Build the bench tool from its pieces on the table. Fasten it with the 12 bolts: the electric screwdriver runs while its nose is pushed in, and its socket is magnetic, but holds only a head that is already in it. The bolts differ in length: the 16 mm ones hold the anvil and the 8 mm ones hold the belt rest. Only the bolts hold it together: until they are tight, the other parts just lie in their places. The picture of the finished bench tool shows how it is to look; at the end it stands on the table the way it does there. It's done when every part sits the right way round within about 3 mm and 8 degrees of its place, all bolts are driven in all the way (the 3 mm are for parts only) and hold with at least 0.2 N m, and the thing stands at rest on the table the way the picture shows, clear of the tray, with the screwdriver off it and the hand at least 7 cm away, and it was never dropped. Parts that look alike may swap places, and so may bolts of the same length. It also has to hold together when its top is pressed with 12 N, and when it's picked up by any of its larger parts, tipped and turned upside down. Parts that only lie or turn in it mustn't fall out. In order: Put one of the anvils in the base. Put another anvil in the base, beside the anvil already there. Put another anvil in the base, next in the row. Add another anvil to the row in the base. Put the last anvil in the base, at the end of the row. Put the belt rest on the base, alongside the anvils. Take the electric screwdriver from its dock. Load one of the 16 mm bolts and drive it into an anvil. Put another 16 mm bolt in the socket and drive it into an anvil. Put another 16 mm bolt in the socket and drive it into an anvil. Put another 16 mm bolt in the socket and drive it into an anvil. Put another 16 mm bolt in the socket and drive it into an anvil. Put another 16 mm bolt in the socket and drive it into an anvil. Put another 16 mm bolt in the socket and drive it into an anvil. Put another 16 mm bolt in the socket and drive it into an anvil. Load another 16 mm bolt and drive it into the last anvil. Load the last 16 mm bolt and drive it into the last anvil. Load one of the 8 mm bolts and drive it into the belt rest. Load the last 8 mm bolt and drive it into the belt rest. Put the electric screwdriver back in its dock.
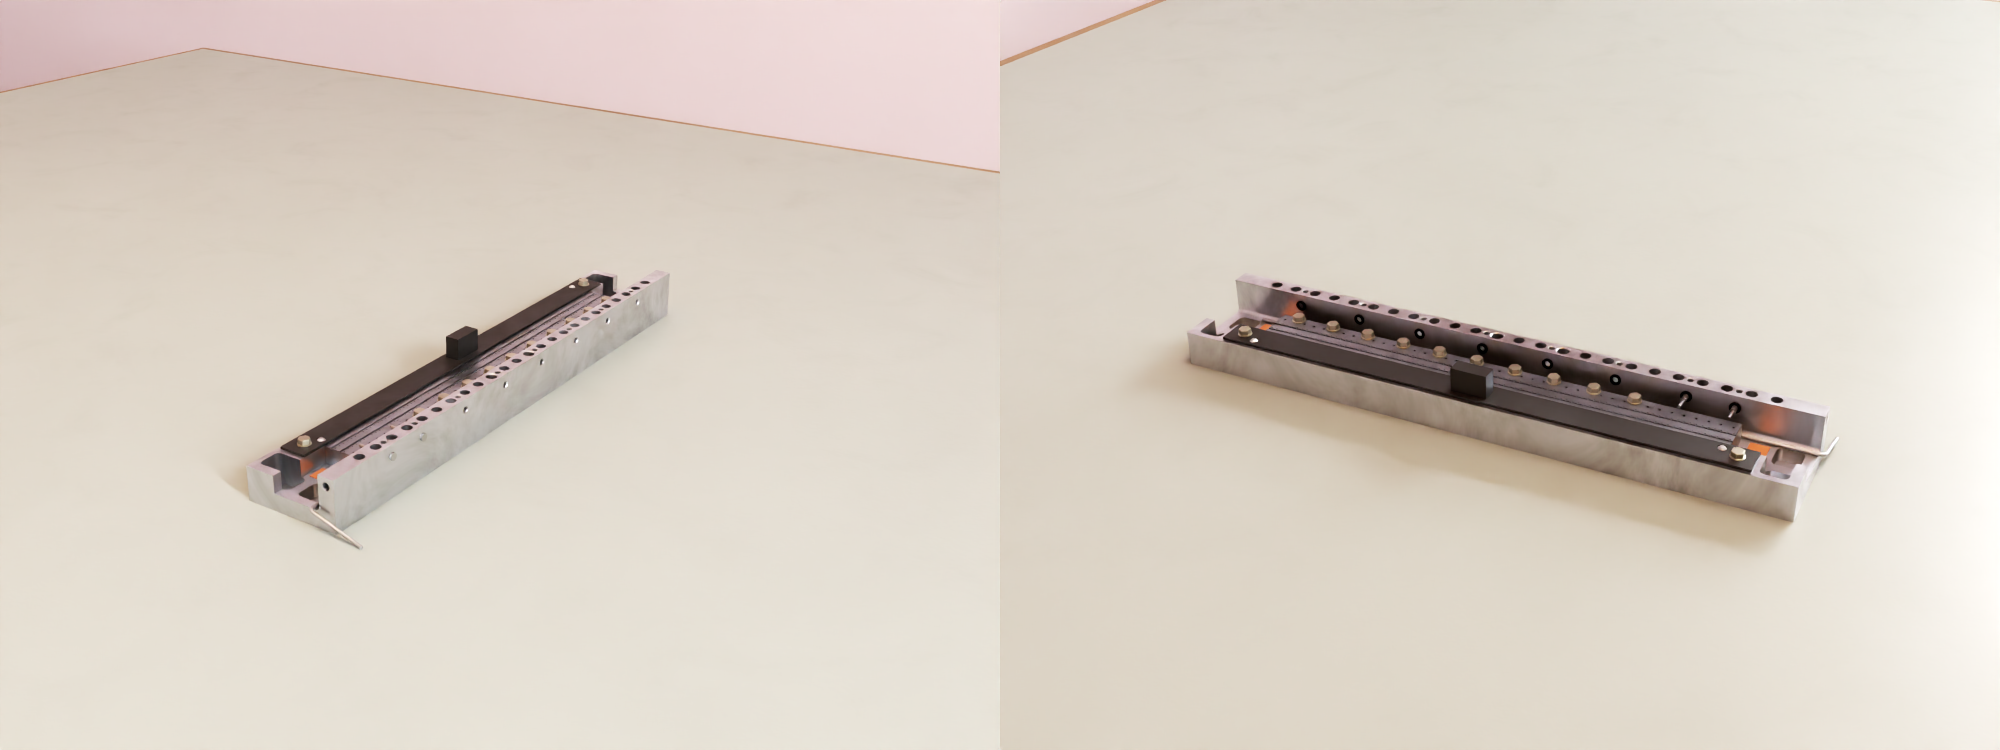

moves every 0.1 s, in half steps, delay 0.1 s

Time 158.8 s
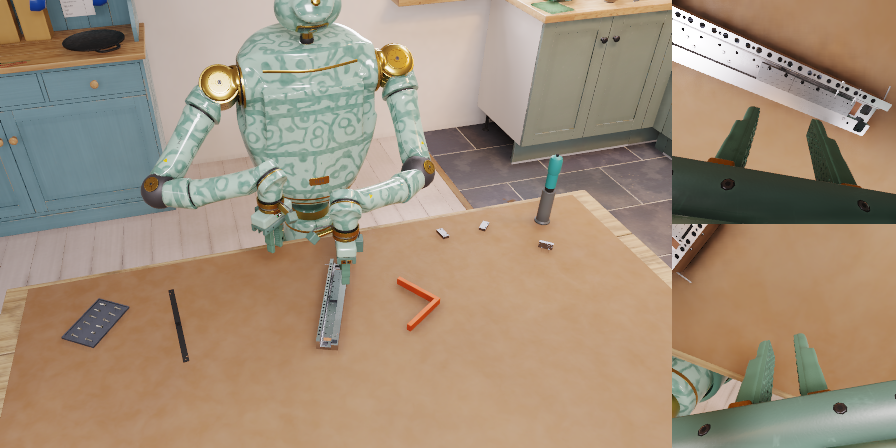C537 R457752562501600500443500418021e386709570 L505762547499600498488502599047e554716598

L590500564504438499500e586510558
L589502561504438501500
L590502559502438499505
L593502560502438499500
L593502560502438501500e575488574
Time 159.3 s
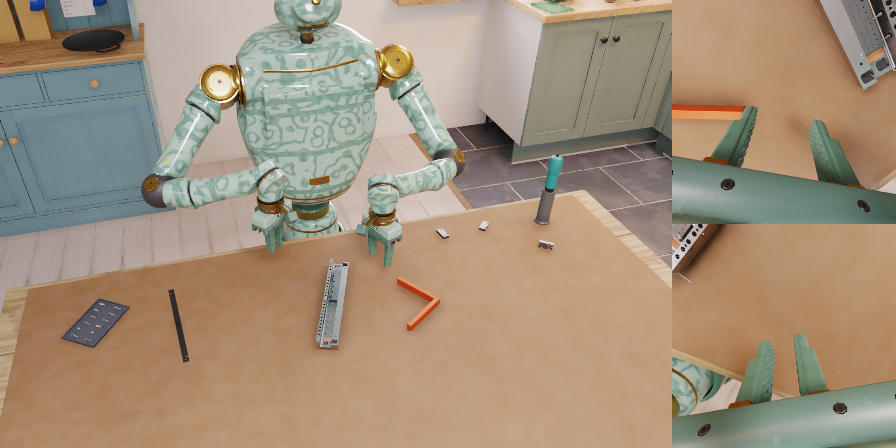C537 R457752562501600500443500418021e386709570 L529762563500600498436502577052e578718614

L592502564502438501500
L591504564502438499500
L589502561502438499500
L589500561502438501505e556464585
L589500561502438501500
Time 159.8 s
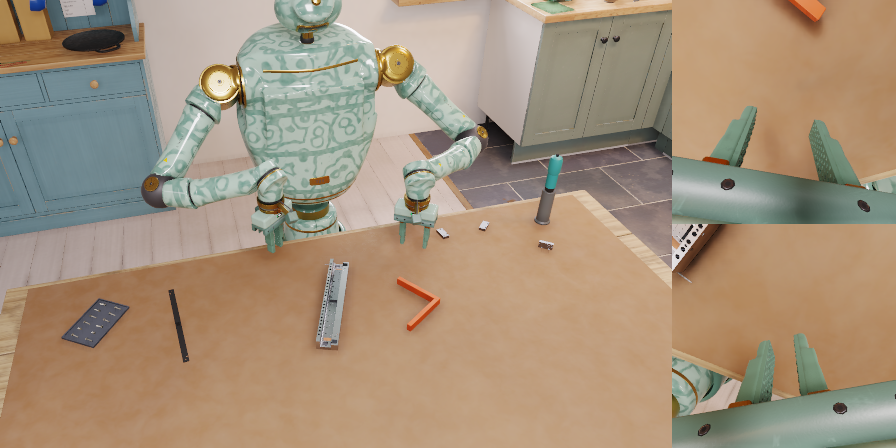C537 R457752562500600500443500418021e386709570 L554763580500600498404501529052e597712635

L585500560502440501504
L586498556502440501500
L589498555502440499500
L588498557501440498500
L589498561500440500503
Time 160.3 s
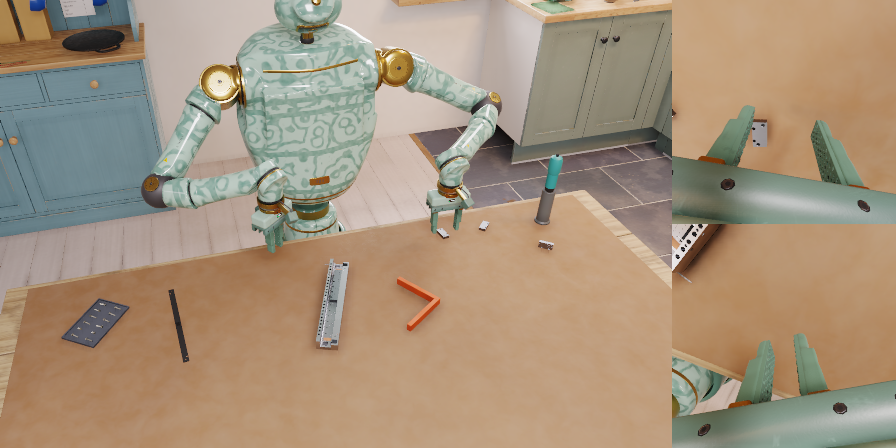C537 R457752562500600500443500418021e386709570 L578763595500600499404500472056e610697657

L591502562500440500500
L591504562502440501500
L590504566502440501500
L585508562500444500500
L569520552501452498500
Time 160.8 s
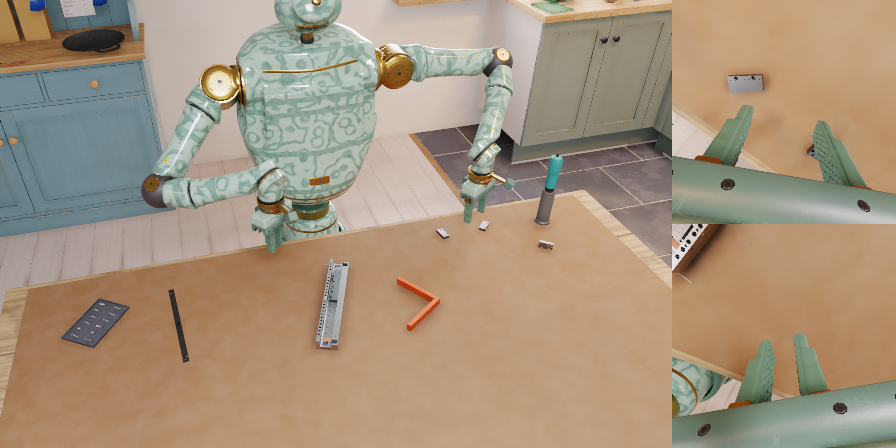C537 R457752562500600500443500418021e386709570 L602764613500600500434500425059e615668668

L544532537500466500506
L520534518500484500500
L503526505500496500496
hold
hold
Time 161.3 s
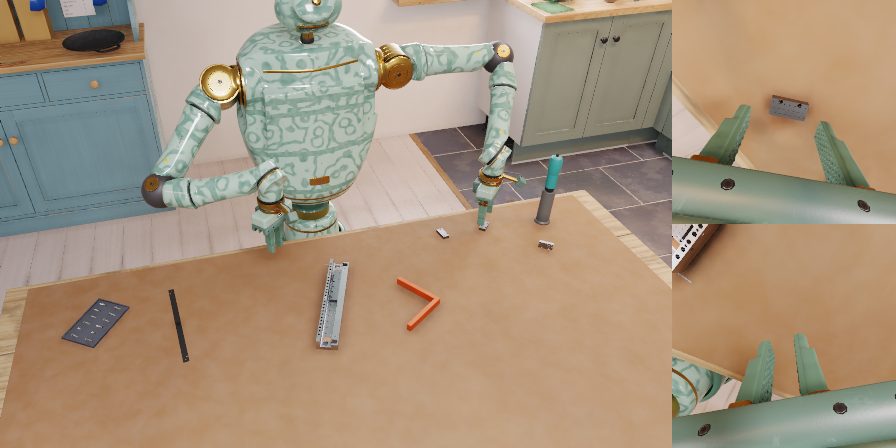C537 R457752562500600500443500418021e386709570 L610771619500600500451500413062e616664669

hold
L500500500
hold
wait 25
L500506500
L500514500500500500493
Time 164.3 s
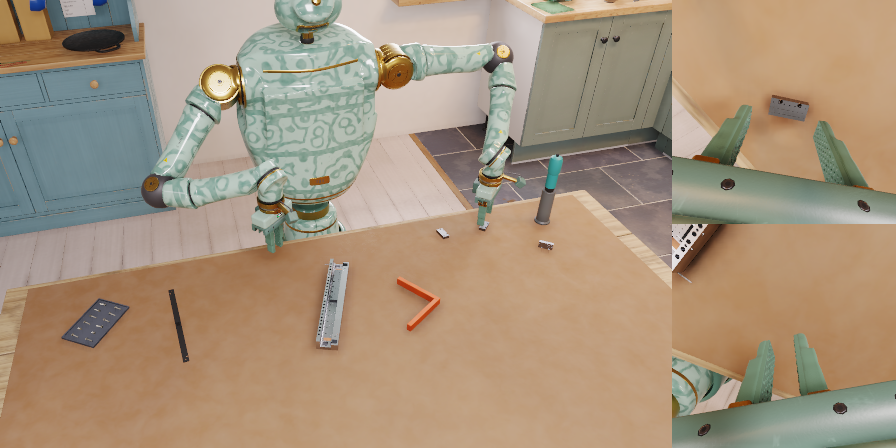C537 R457752562500600500443500418021e386709570 L610771619500600500451500413062e615664669

L501520498
L499522498500500500496
L499516498
L500510500
hold
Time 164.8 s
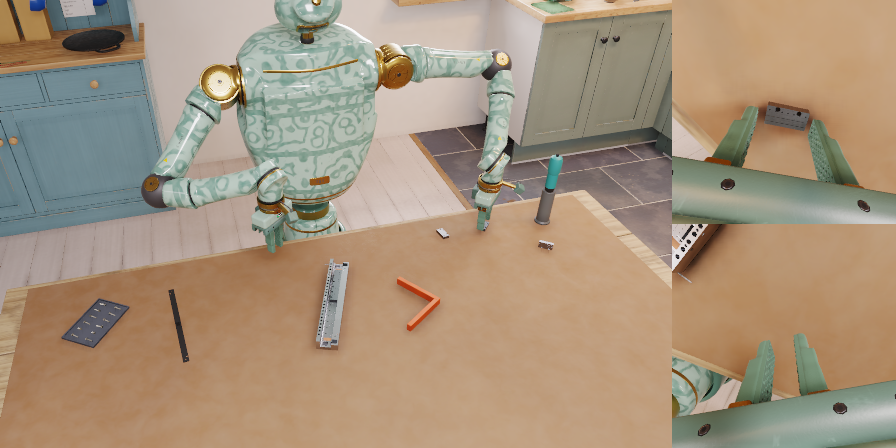C537 R457752562500600500443500418021e386709570 L610776618500600500451500413051e615670669

L499502502
L500500500499500498484
hold
L499500502500500500500
hold
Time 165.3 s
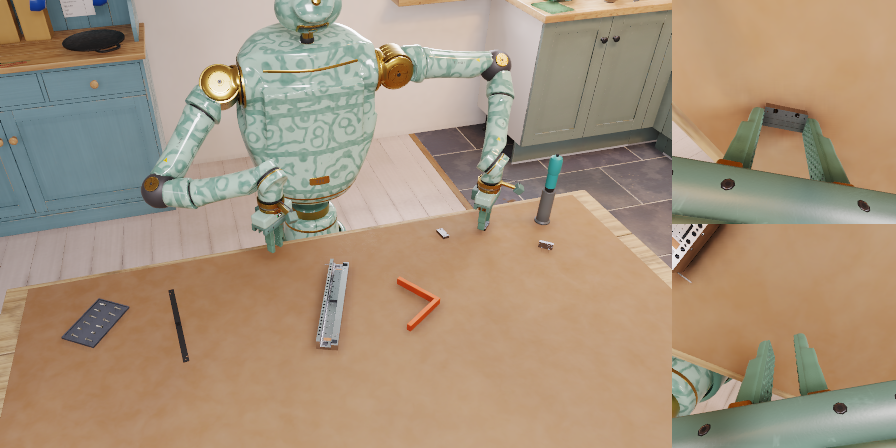C537 R457752562500600500443500418021e386709570 L610777618501600500451500413039e615670669

L499500502500500500493
L500500500500500500504
hold
hold
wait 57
L499494502
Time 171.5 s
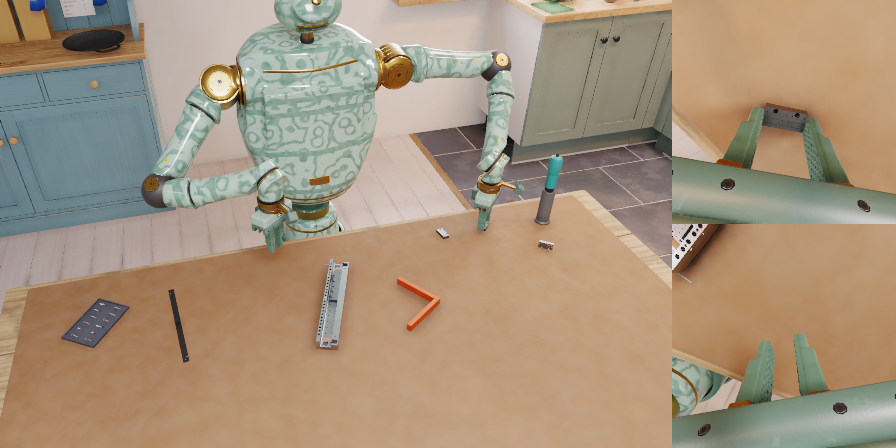C537 R457752562500600500443500418021e386709570 L610777618501600500451500413040e615670669

L500480500
L499462498
L496444493500502500500
L487438486500510500500
L462452471500526500500
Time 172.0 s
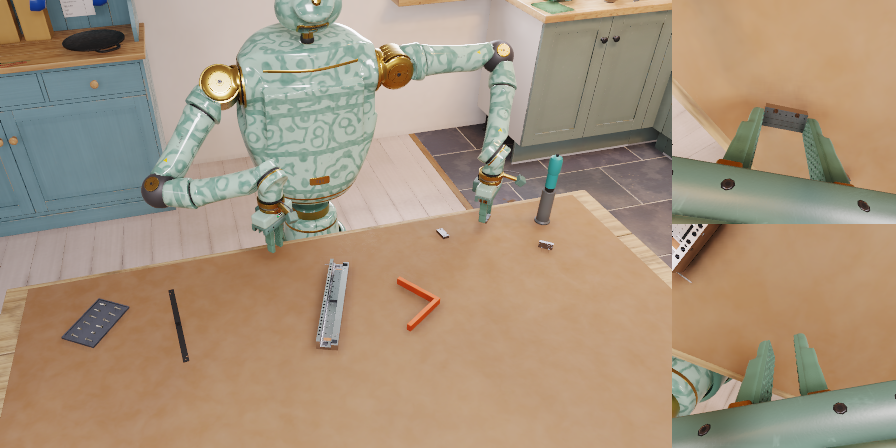C537 R457752562500600500443500418021e386709570 L610767617501600500449500414040e616663669

L437470458502540501500
L423486446502550501500
L419496439499556502500
L420502435498556501500
L420502435498556499500
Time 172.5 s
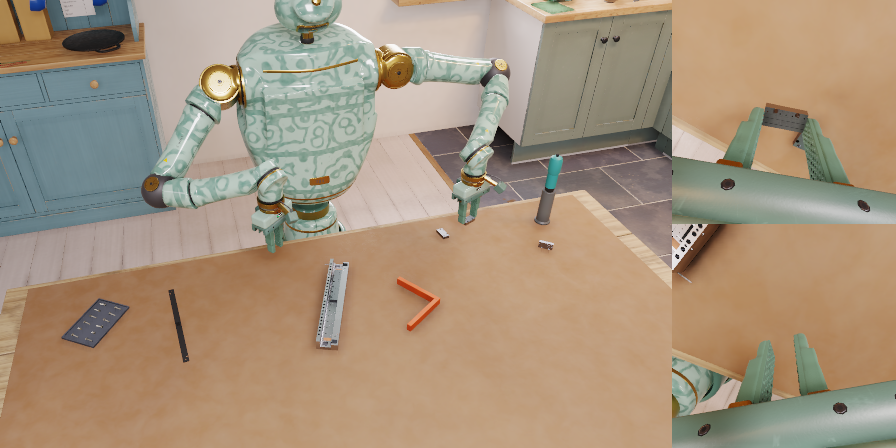C537 R457752562500600500443500418021e386709570 L592762604500600500418500443040e615676668

L418498436500556500500
L416494436500556500500
L418494436500556500500
L417496438500556500500
L415496438498556499500
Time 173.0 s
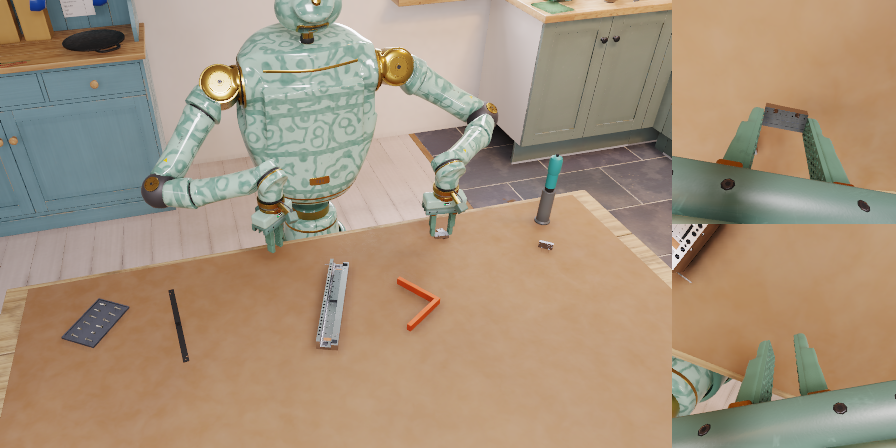C537 R457752562500600500443500418021e386709570 L569761586500600500400500492040e606703652

L416496436498556499500
L420496437500556500500
L421498439500556500500e441532420
L419498439498556501500
L417500438498556501500
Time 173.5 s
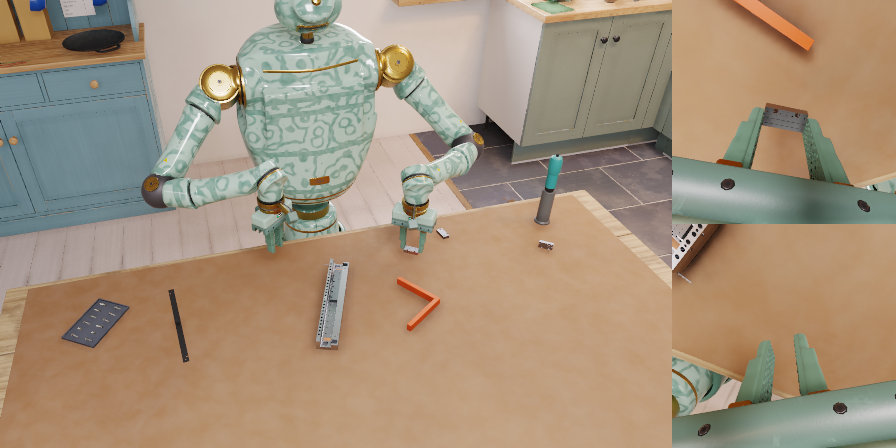C537 R457752562500600500443500418021e386709570 L547761569500600500410500544040e593714628

L417500438498556499500
L421500439498554499500e425512434
L421498441499554502500
L421494441499556502500
L415494438498556501500
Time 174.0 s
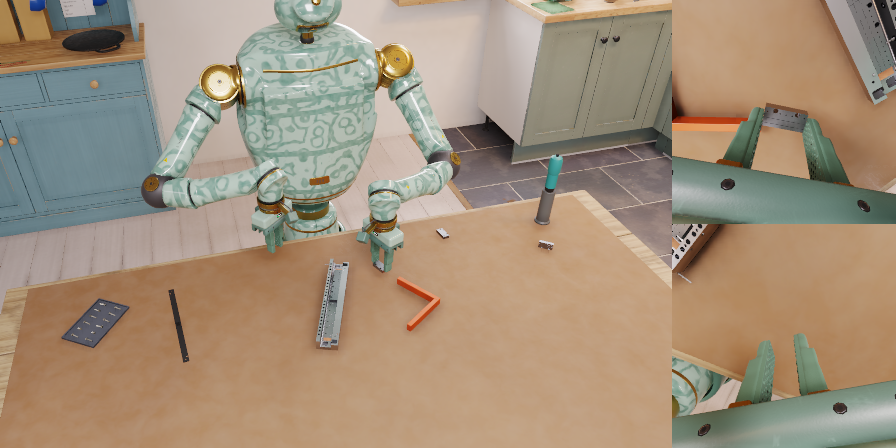C537 R457752562500600500443500418021e386709570 L525761552500600500445500584040e573717609

L412494435498556501500
L411496437498556501500
L413500439498554501500
L420508443498552501500
L433518451498544501500
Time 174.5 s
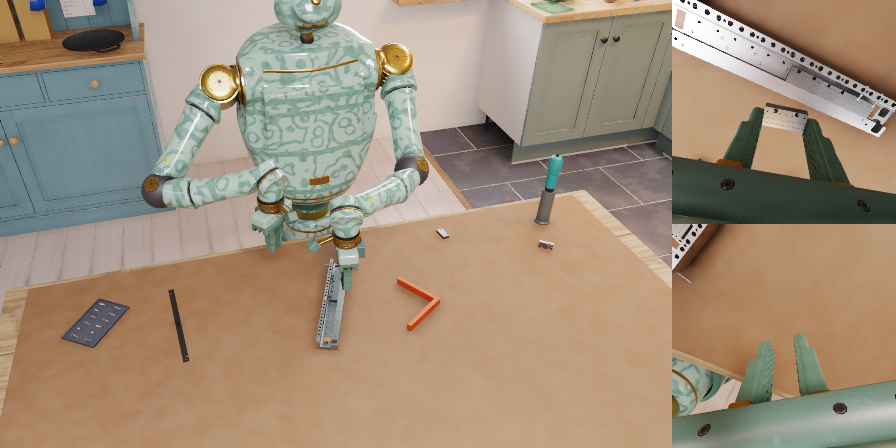C537 R457752562500600500443500418021e386709570 L502760535500600501495499600040e549712593

L463534469496526501500
L491544487
L502540499
L503528503
L501514502
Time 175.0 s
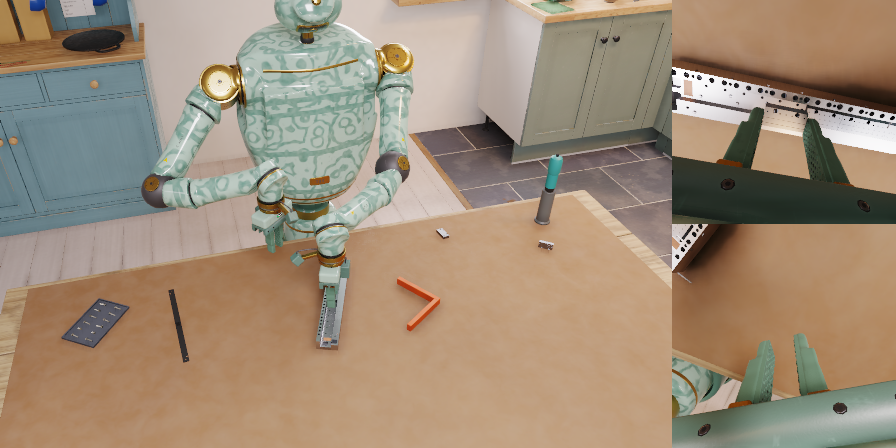C537 R457752562500600500443500418021e386709570 L495769530500600499512501599040e535708589

hold
hold
hold
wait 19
L501504502502500501500
L501508502502498501500
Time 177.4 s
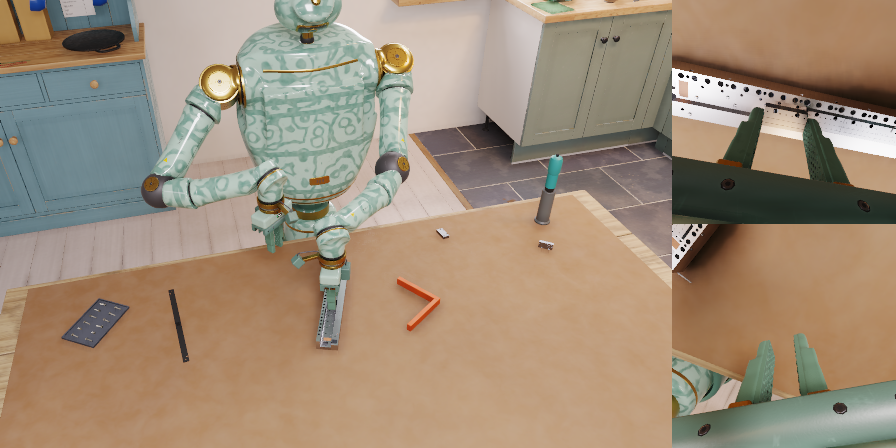C537 R457752562500600500443500418021e386709570 L495770530500600499512501599040e536708590

L502508501
L500506500
L499506502
L501506502
L502506501
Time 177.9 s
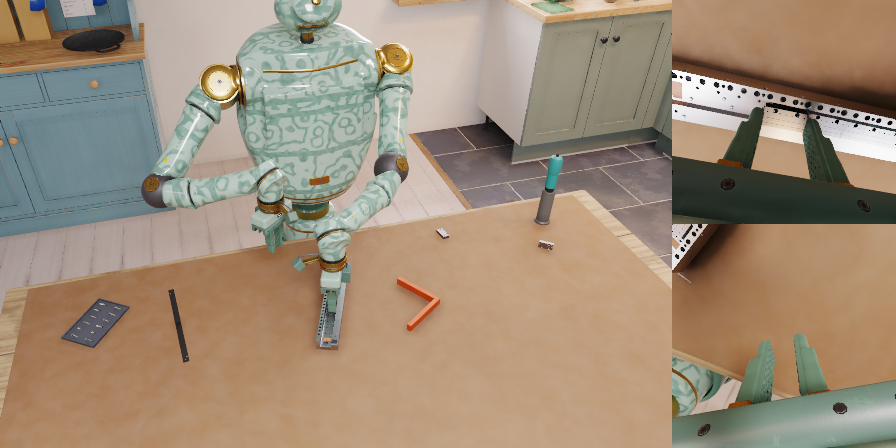C537 R457752562500600500443500418021e386709570 L495772530500600500511500599040e535709590

L502504501
L501502502
L503500505
hold
hold
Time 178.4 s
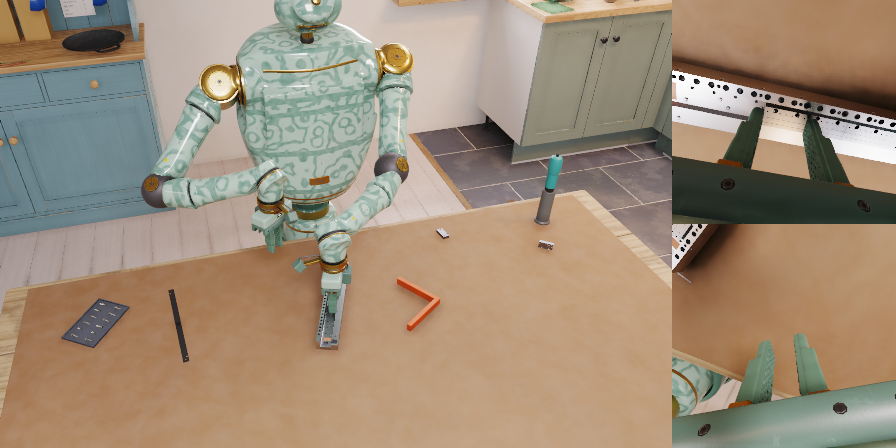C537 R457752562500600500443500418021e386709570 L496773530500600500511500599040e535709590

hold
hold
L500498500500500500514
L500498500500500500503
hold
hold
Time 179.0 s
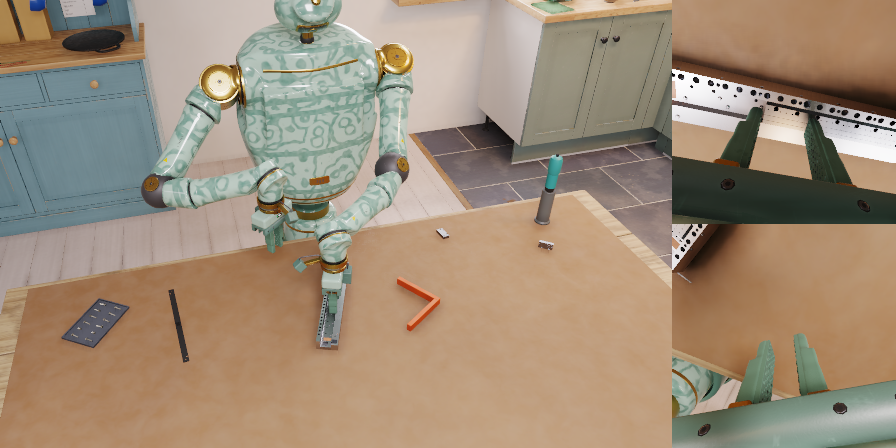C537 R457752562500600500443500418021e386709570 L496773530500600500511500599043e535709590

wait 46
L500498500
L500484500
L500468500
L511450505
L527444514500502500500
L561460529501504498500
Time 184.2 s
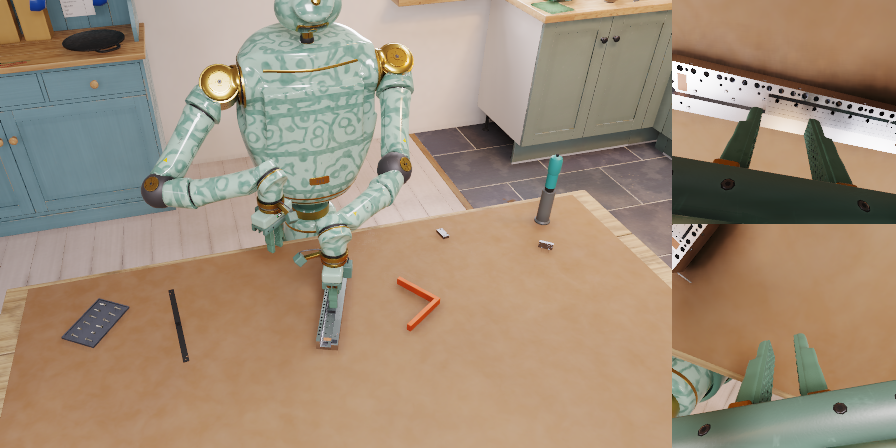C537 R457752562500600500443500418021e386709570 L497767531500600500511500599043e538709590

L589484539501506498503
L601498542502506501500
L599502541502506501500
L599502541502506501500
L606500539502506499495
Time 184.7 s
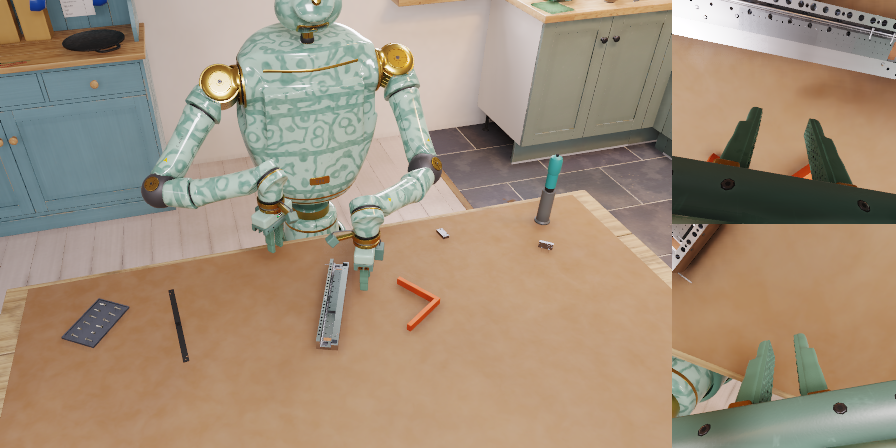C537 R457752562500600500443500418021e386709570 L518762540500600499515501599044e561714599

L607498539502506499500e575504551
L606496539502506501500
L606498539502508501500
L607500539
L607502541500506500500
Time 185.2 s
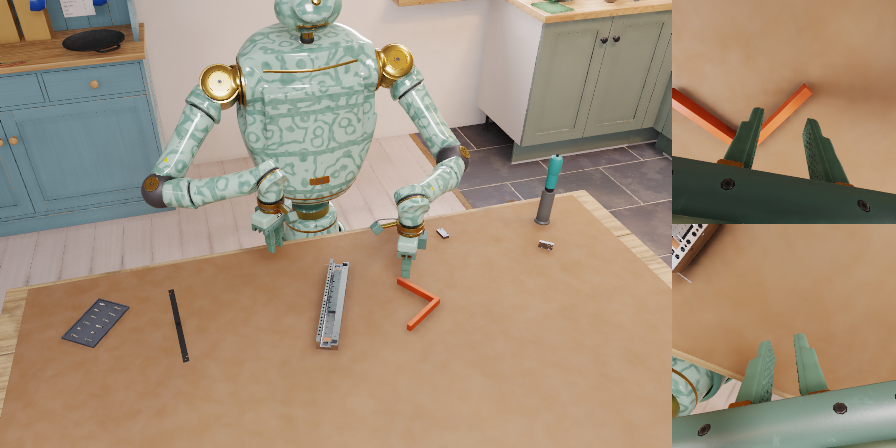C537 R457752562500600500443500418021e386709570 L547761550500600499521501598039e581715613

L606504543501506498503
L604502545502506499500e547486563
L602500544502506501494
L603498542500506500500
L605496541500506500500
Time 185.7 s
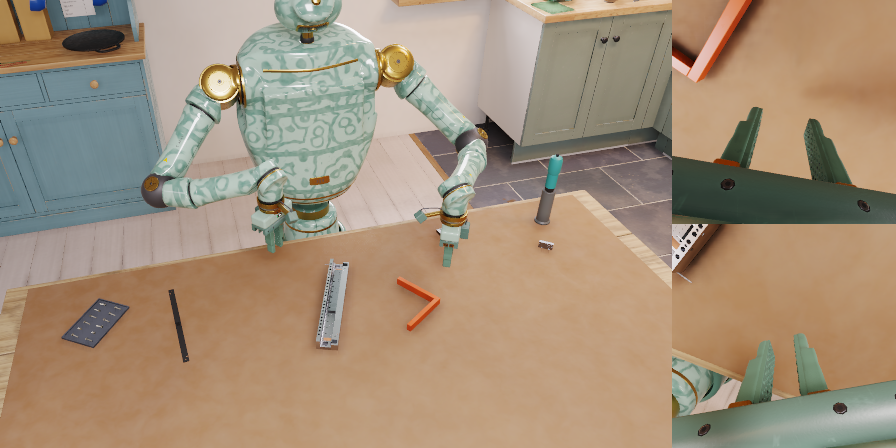C537 R457752562500600500443500418021e386709570 L575762561500600500527500596037e596710630

L602500538500506500500
L598502537501506498500
L601502540501506498500
L602500544500506500497e519478545
L600500544500506500500
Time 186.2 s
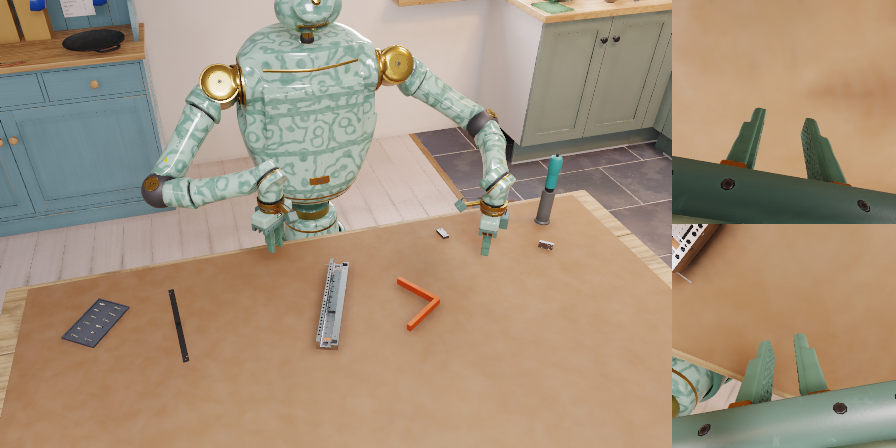C537 R457752562500600500443500418021e386709570 L603762572500600500533499595036e605703644

L597500541501506498500
L599498539501506498500
L601496540500506500500
L603496542498506499500
L598500543499506498503
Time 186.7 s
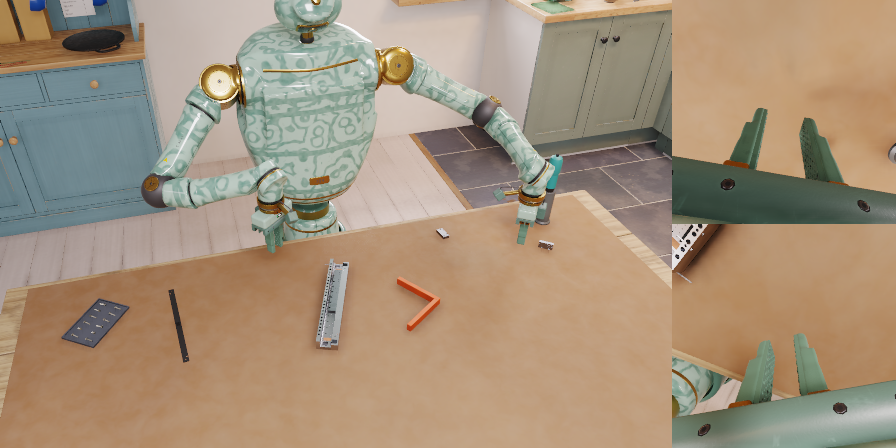C537 R457752562500600500443500418021e386709570 L631762583500600501538499592033e609697651

L585514539501506498500
L563528527501504498495
L534534513
L512528503
L500516500
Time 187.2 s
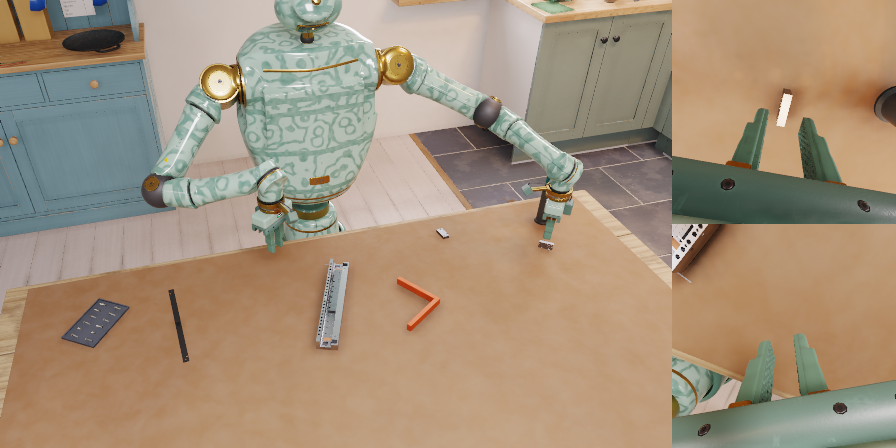C537 R457752562500600500443500418021e386709570 L650767592500600501542499591031e609698649

hold
hold
hold
hold
hold
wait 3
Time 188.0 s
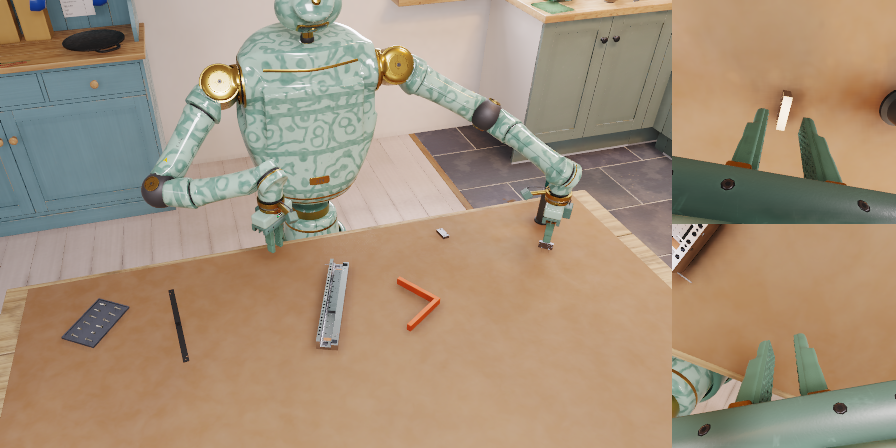C537 R457752562500600500443500418021e386709570 L650769591501600501542499591031e608699648

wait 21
L500504500
L498512499
L498520499
L500526500498498501492
L500524500
L500520500500500500496
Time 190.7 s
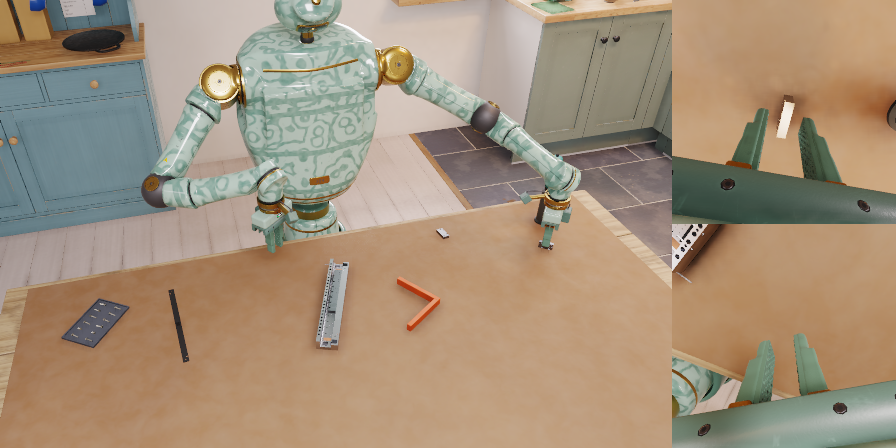C537 R457752562500600500443500418021e386709570 L650773591500600500541500591023e607701647

L499516502
L499510502
L499506502
hold
hold
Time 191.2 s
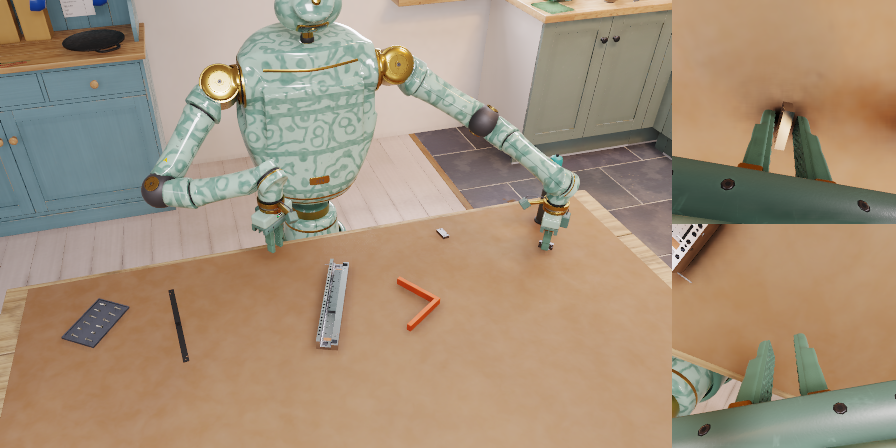C537 R457752562500600500443500418021e386709570 L650777592500600500541500591019e606702645

L500498500500500500487
hold
hold
hold
hold
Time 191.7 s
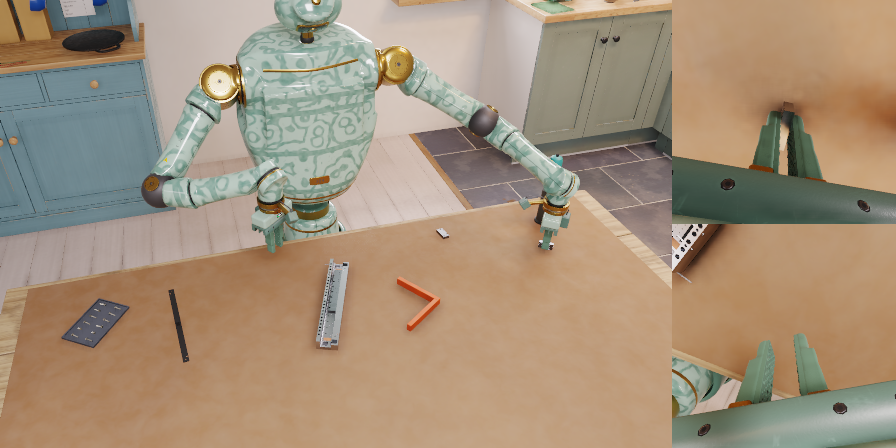C537 R457752562500600500443500418021e386709570 L650777591500600500541500591009e606702645

L500500500500500500497
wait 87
R500498500501500498505 L500498500
R506494500502498499500 L499486502
R513490497502494499500 L499468502
R522482494503488497500 L496448501
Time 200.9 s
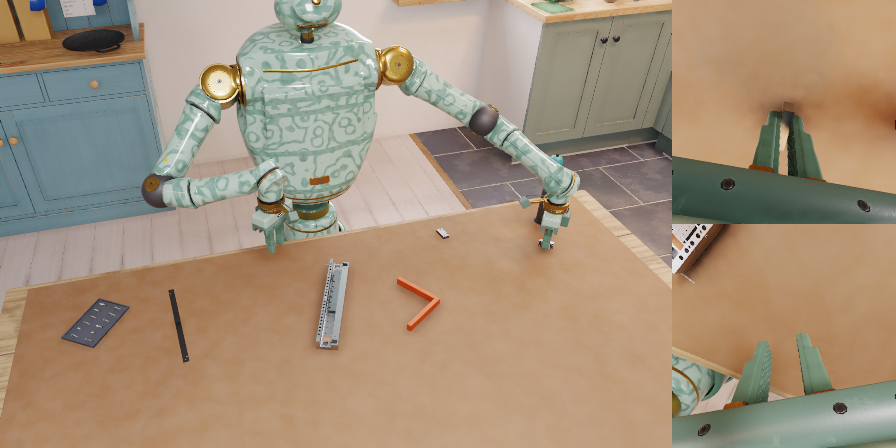C537 R458751562501600501444501417026e386709570 L650775592500600500541500591009e606702645

R530476489503486495503 L490434497499502502500
R534474490506484493500e527500483 L465436491499506510500
R532474488506484493503 L432448484499512520500
R532472490504484493500 L406464479498516524500
R534472490504484493500 L393474475497518528500
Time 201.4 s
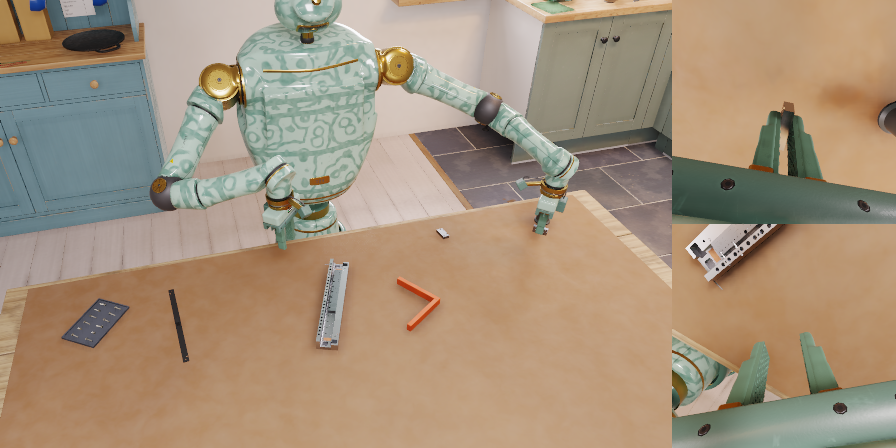C537 R466745559506600506456508411032e393708565 L640761589492600499547504588009e610696652

R534472490504484493500 L387478472496518530500
R534472490504484493506 L388478470494518531500
R532472488504484493500 L388478470492518531500
R532472488504484493500 L384478471492516529500
R532472488504484493500e530496487 L382478470490516528500
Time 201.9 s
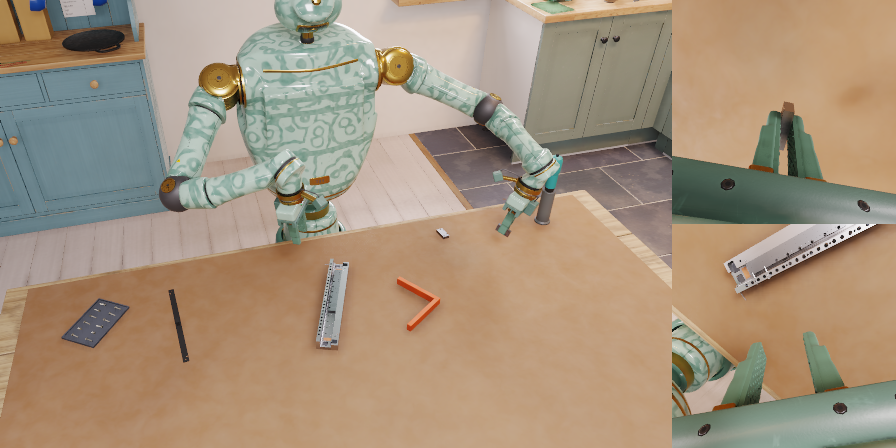C537 R475737556511599511471514405038e400705560 L610755581467594497557523579009e610697652

R534472489502484492505 L382476468490516530500
R534472490502484492500 L382476468490516530500
R532470490502486492503 L386474471488516530500
R532470490503486490500 L387476472486516529500
R534470490503484490503 L389476472486514529500e471542476
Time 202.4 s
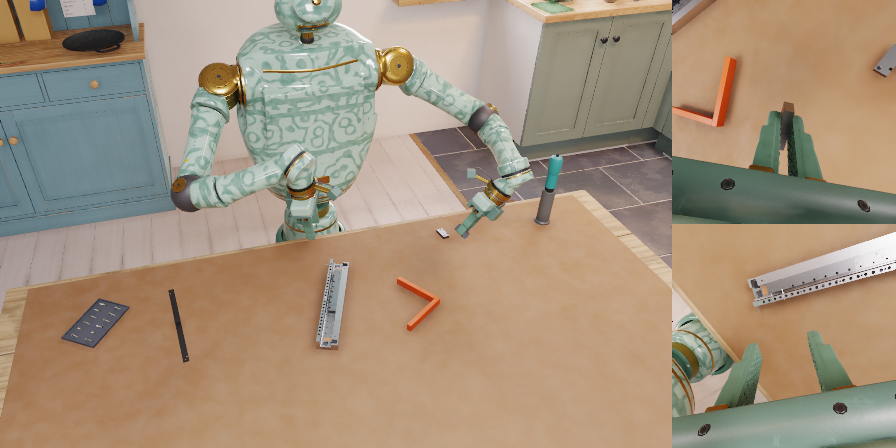C537 R484729553516598516486518403046e409703556 L579749573443582495559545567009e606702648

R534470490503484490500 L387476472486514527500
R534470490502484492503 L387474472484514527500
R534472490502484492500 L388472470484512529500
R534474490503486490504e534498497 L390474468484512529500
R535476493503486490500 L393474467483510526500
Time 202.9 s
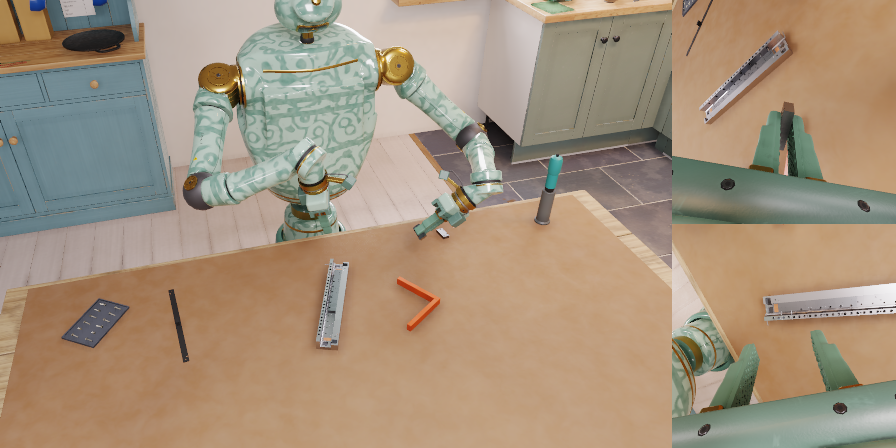C537 R494722550521596521503521402056e417699553 L549743565423564494552568552009e598713641

R535482493501486490500 L395470467483510526500
R530496498500488492500 L395468467483508526500
R522512504 L395470466482508528500
R515520506501498498500 L393472467480506528500
R508524508 L392472469481506526500
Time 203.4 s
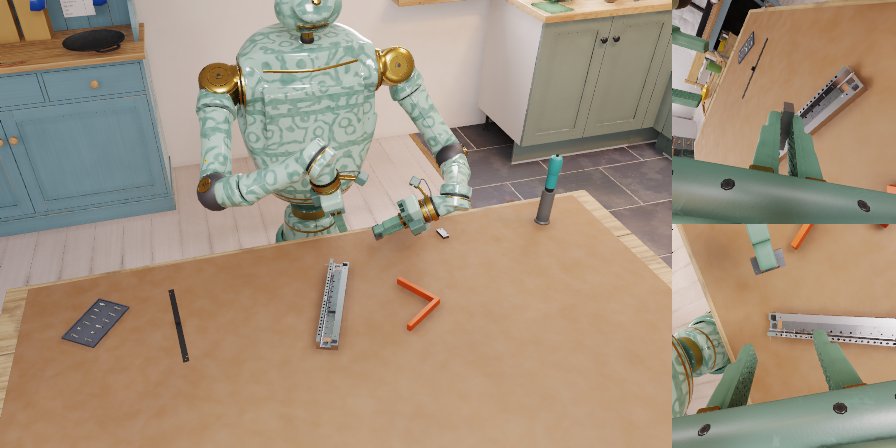C537 R502721549524594525514522403056e426700554 L520735556409541494537586535009e583724631

R504520507 L411476478484504521500
R503514505 L437484487488502515500e445522489
L468494496494500509500
L490498499
R500500500
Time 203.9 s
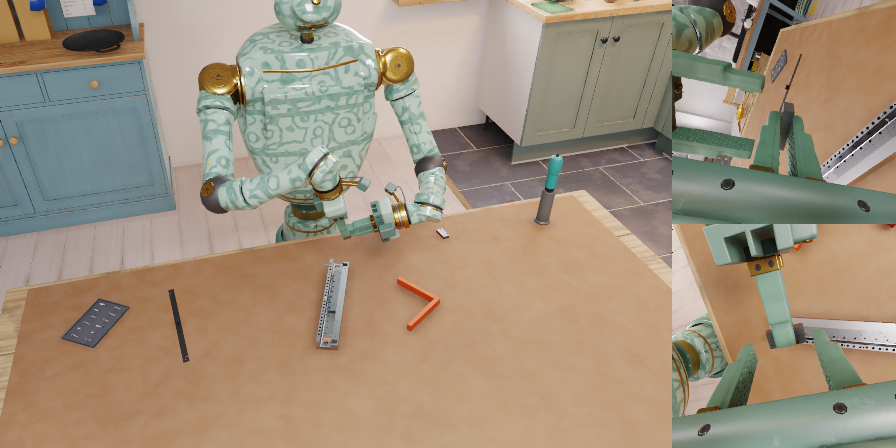C537 R503725550525594525514522403056e427704556 L503731551404527493525594524009e567730625

hold
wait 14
R499500502498500499503
R501504502e504510507
R503510503500500500494
R505518503
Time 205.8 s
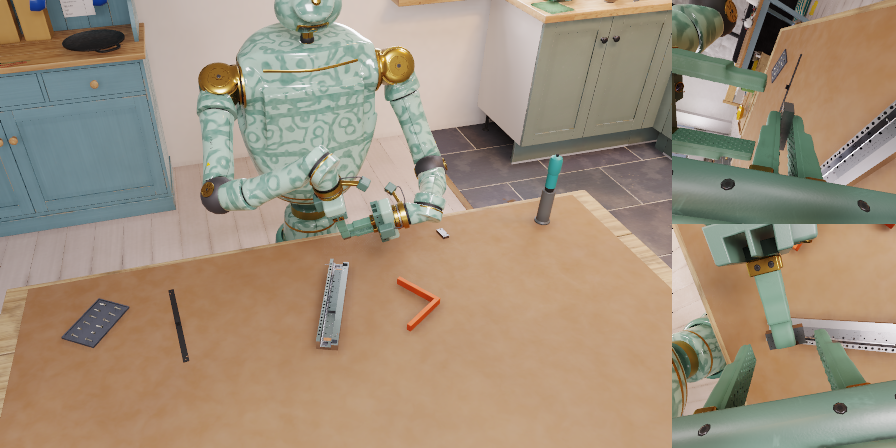C537 R503725550525594524514521403059e427705556 L503731551404527492525594524009e567730625

R507522506498500499500
R507518506
R505510503
hold
R499502502500500500503
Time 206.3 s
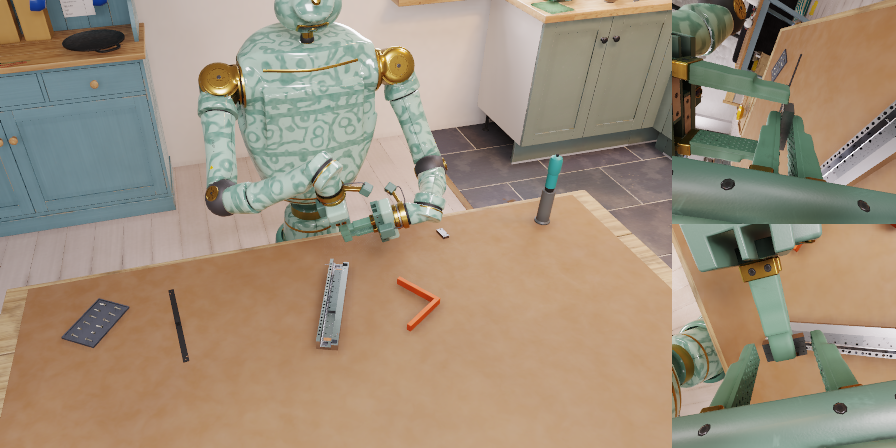C537 R504730551525594524514521403052e429709559 L503731551404527492525594524009e567730625

R499500502500500500483
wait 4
R499498502500500500493
hold
hold
hold
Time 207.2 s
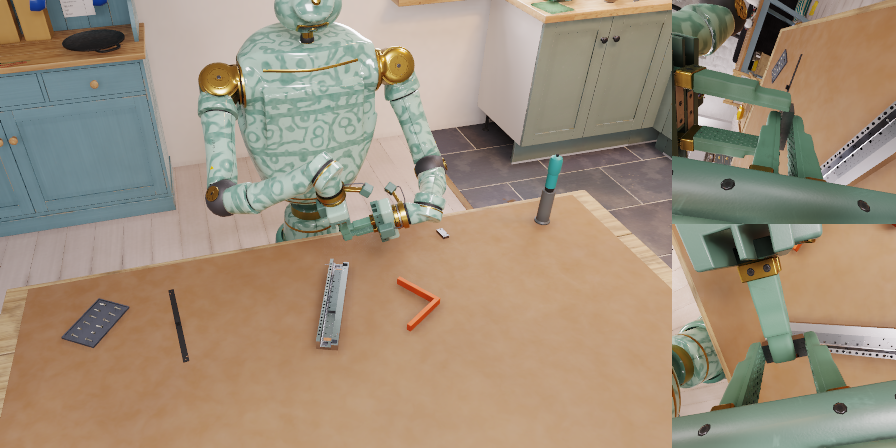C537 R504730551525594524514521403040e429709559 L503731551404527493525594524009e567730625

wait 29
L500500500500500500514
L500500500500500500512
hold
hold
R492502500 L506496502
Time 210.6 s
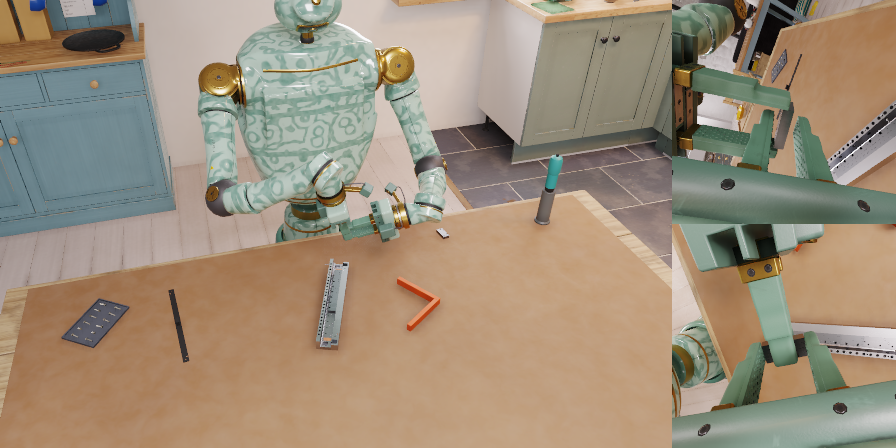C537 R504730551525594524514521403040e429709559 L503731551404527493525594524021e567730625

R480506499 L520494503
R472520480497502503500 L539496510501500498500
R476544452492508512500e499516510 L554502521501500490504
R479564432487514517500 L566516539503500480500
R483572425484516521500 L572532555506500469500
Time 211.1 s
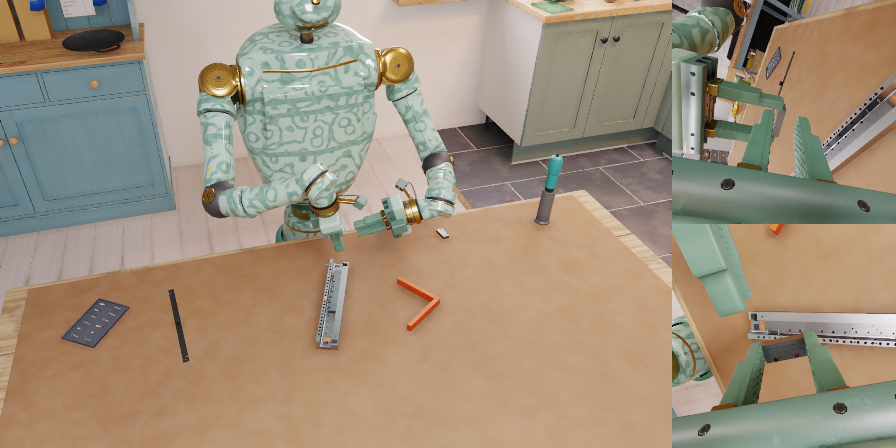C537 R499737544520596520509518402040e426711560 L512731554406533492530592525025e573729628

R483572423482516520500 L572542563507498460500
R485574424482518520500 L573546567506498456500
R486574428481516518500 L577546568506500454505
R488570437481514516500 L579546567508500456500e551464555
R489564456487510511500 L579546567508498456500
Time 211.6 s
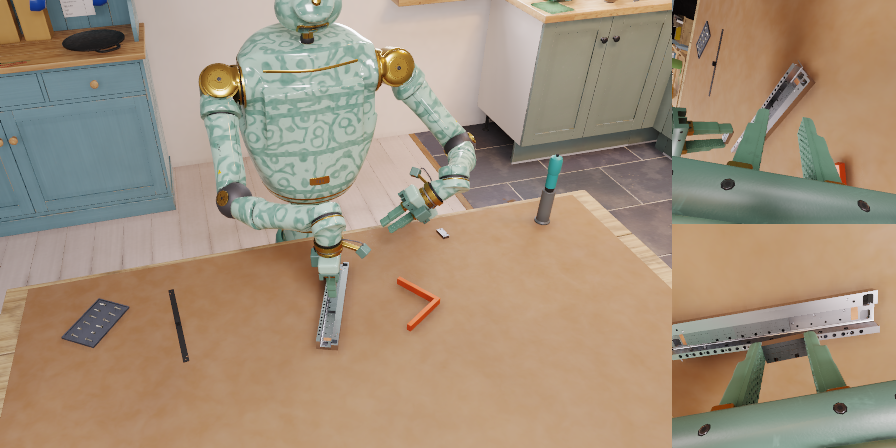C537 R495757524504600504492504400040e434714564 L533743572425565493561573530030e590721643

R494556478492506506500 L579546569506498454500
R498542493 L577542568506498456505
R498532499 L577540568506498456500e531460554
R499520504 L577538568506498454503
L577534566506496454500
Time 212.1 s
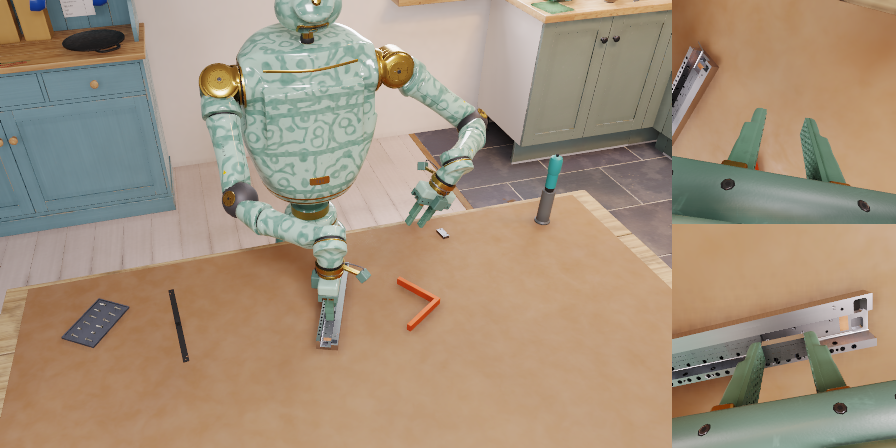C537 R494770520500600500488500401040e437715565 L554754590457590496584541535038e601710659

L580532565506496456503
R500498500 L581534567506498456500e516454548
L571540561504498462500
L552550545504498470500
L534552528503498480500
